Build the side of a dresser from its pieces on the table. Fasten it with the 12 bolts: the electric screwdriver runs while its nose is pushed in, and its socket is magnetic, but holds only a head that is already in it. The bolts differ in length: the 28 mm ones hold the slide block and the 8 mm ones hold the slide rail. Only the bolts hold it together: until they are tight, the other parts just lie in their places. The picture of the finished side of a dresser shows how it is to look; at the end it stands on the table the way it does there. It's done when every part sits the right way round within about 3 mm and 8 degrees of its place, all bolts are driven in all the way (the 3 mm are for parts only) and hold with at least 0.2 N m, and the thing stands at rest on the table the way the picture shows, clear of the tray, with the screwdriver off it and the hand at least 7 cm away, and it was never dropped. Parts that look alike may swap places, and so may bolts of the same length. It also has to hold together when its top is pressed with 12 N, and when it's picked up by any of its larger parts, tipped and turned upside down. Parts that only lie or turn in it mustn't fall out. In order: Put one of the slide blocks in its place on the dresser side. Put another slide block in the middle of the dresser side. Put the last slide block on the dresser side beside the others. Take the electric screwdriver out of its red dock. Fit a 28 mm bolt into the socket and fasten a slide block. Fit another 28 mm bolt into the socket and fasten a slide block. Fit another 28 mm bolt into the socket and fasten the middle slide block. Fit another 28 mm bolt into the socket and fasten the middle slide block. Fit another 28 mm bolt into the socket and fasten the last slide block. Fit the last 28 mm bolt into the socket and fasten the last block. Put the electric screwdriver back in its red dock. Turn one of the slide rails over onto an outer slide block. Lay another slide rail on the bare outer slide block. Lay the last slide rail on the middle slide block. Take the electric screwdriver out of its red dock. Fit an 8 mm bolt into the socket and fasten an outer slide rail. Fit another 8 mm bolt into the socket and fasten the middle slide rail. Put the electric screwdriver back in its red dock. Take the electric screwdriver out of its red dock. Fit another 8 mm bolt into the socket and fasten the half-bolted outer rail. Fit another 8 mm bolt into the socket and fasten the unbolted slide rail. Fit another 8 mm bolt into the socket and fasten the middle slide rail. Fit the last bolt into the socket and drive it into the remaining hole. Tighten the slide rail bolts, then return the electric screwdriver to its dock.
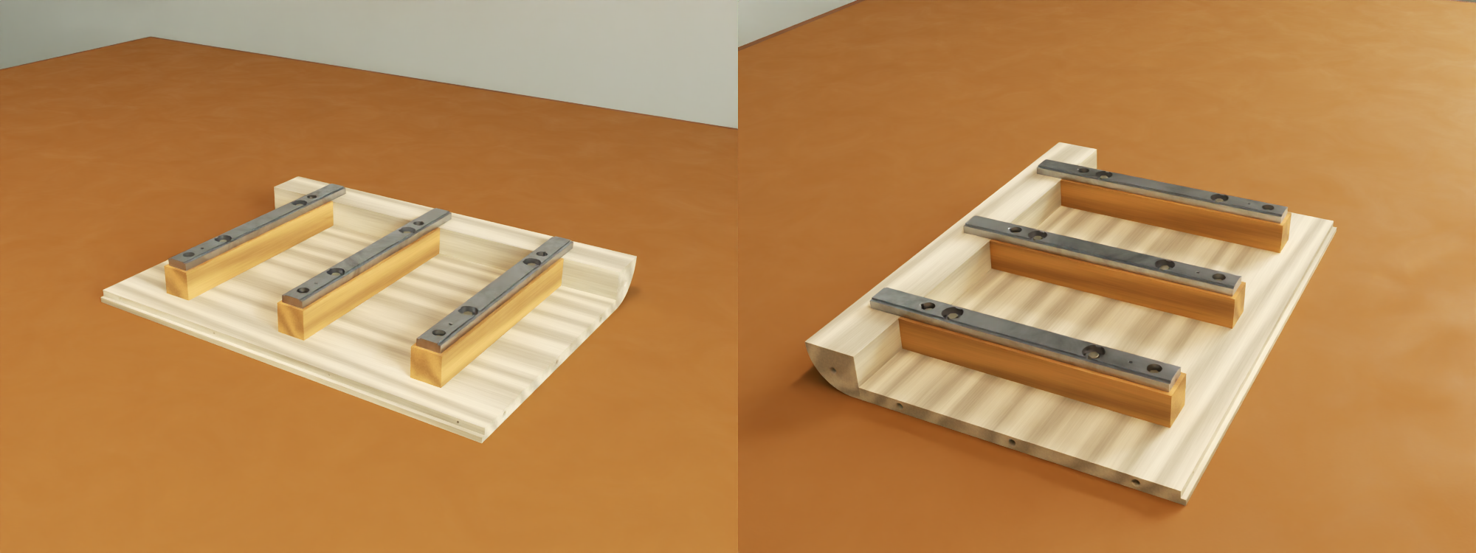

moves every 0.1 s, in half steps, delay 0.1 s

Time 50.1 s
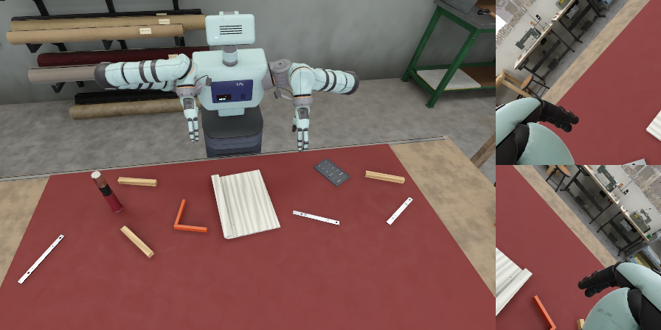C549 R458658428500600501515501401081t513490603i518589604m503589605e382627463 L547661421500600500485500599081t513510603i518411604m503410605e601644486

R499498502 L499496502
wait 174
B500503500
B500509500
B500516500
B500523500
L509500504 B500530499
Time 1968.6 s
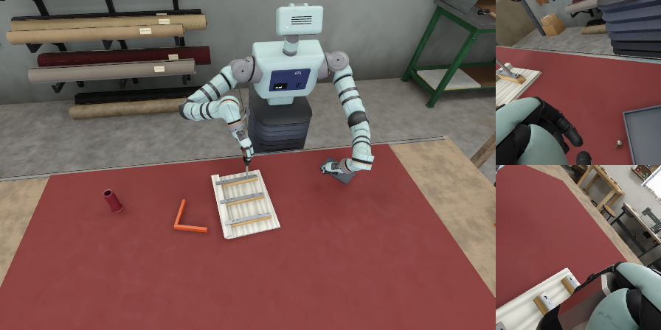C549 R504701439507600502547498412026t508520603i519559606m503558604e437690499 L598734444514596525597492476002t514471590i515450592m505463562e632698493

hold
hold
hold
hold
Ri498490497
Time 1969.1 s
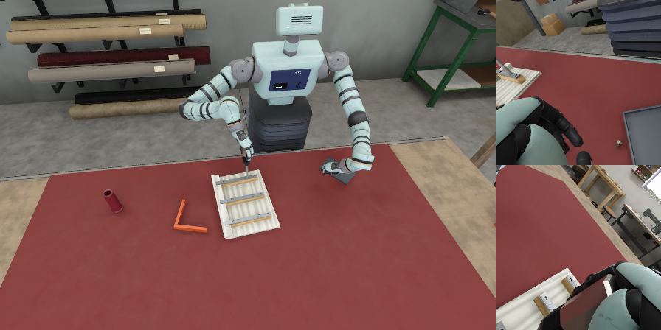C549 R504701439507600502548498412026t505520603i519558606m504559604e437690499 L598734444514596525597492476002t514471590i515450592m505463562e632698494

hold
R501518503502500501500
hold
R499520502t505510498i499493498m500498499
R499520502t501502500i500498500m500499500
Rt500499500i500501500m500501500
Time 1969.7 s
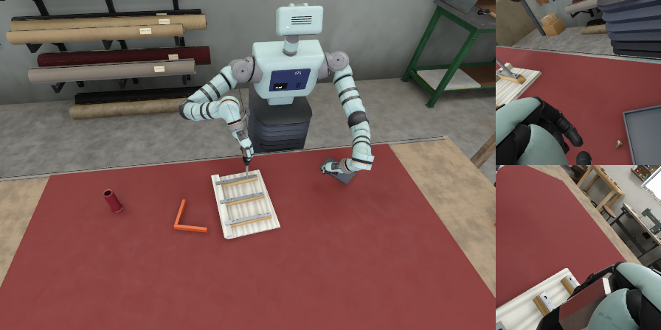C549 R504701439507600501548498412026t506520603i519558605m503559604e437690499 L598734444514596525597492476002t514471590i515450592m505463562e632698494

Rt500499500i500501500m500502500
Rt501498500i500502500m500502500
Rt501498500i500502500m500503500
Rt501498500i500502500m500501500
Ri500502500
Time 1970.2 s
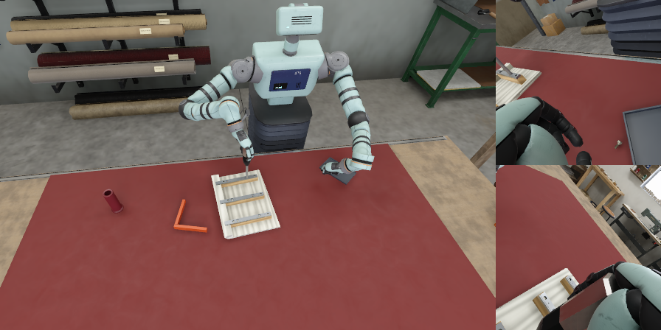C549 R504701439507600501548498412032t505517603i520561606m503561604e437690500 L598734444514596525597492476002t514471590i515450592m505463562e632698493

hold
R498520499503500503500t500501500
R498520499502500505500
hold
Rt507503501i498499500m500498501
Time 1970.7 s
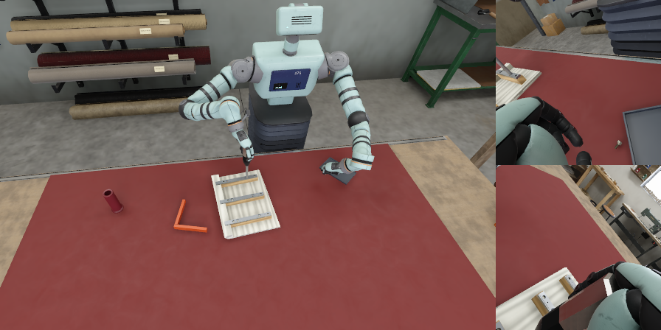C549 R504701439505600501547498412033t506516603i520563606m503562604e437690499 L598734444514596525597492476002t514471590i515450592m505463562e632698493

Rt507504501m500497501
R499518502t506499501m500496501
R499514502502500501500m500495500
R498508504m500495500
R497502507500500500500t502507499i500495499m500498499
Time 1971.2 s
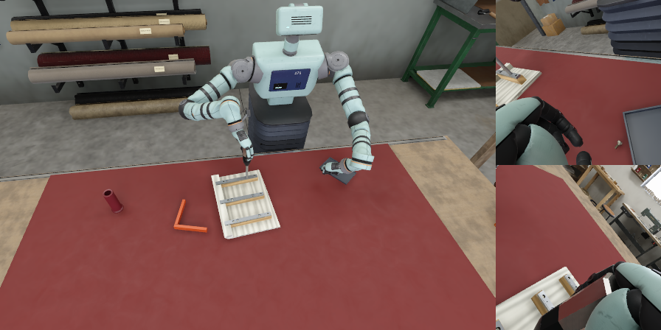C549 R504701439505600500547498412032t511515604i518562606m503558606e437690499 L598734444514596525597492476002t514471590i515450592m505463562e632698493

R494496513495500498500t502517497i500489498m500496498
R487496523488500492500t502525493i500484496m500492496
R483500532483500490500t502525493
R479504537477500487500t502526492i499484495m501491496e487558569
R477508540473498486500m501491497
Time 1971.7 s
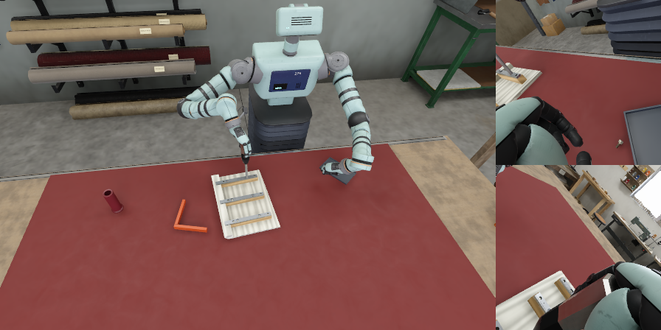C549 R501700443510599491547488413028t512518604i519559605m503557605e433693507 L597734444514596525597492476002t514471590i515450592m505463562e632698494

R478512543473500486500
R479512541473500486500
R482508536477500487500
R484500530481500489500
R492480523487502494500
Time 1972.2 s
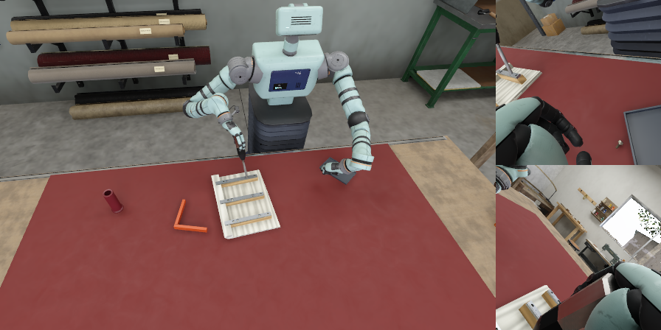C549 R496702452523592468544461419028t511518604i519559605m504557605e434711530 L597734444514596525597492476002t514471590i515450592m505463562e632698494

R499462513497504497500
R510456498507506499500
R519458487515508500500e479444429
R527468479522514499500
R529478476527518499500
